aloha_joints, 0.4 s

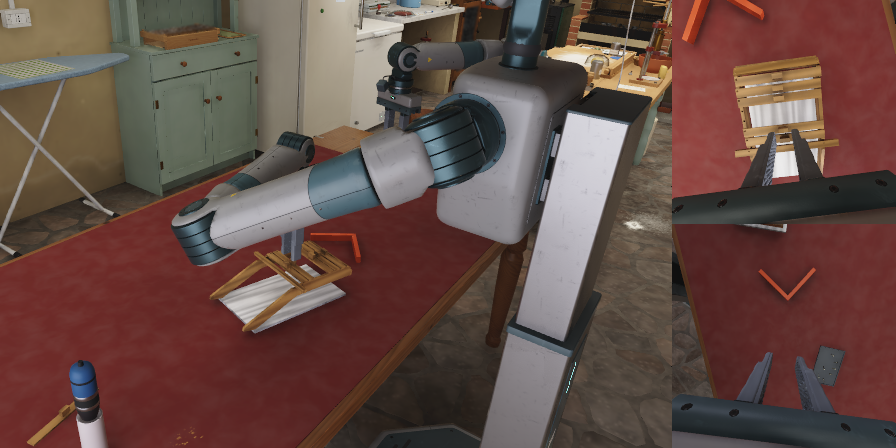R joints 89 69 -90 125 -91 89 -19, 473 -372 1018, 0 0 -100, 96 -28 0, 39. L joints 59 30 -77 119 65 -100 -21, 475 93 882, 1 0 -100, -97 26 -1, 27. Torso joints 772. Camera -262 1065 1594, 48 -75 -46, -82 -56 6
[1.035, 0.519, -1.335, 2.084, 1.137, -1.746, -0.362, 0.21, 1.551, 1.212, -1.569, 2.177, -1.588, 1.557, -0.328, 0.31, 0.772]

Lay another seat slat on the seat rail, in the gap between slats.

[1.000, 0.730, -1.238, 2.122, 1.179, -1.731, -0.192, 0.25, 1.551, 1.212, -1.569, 2.177, -1.588, 1.557, -0.328, 0.31, 0.771]
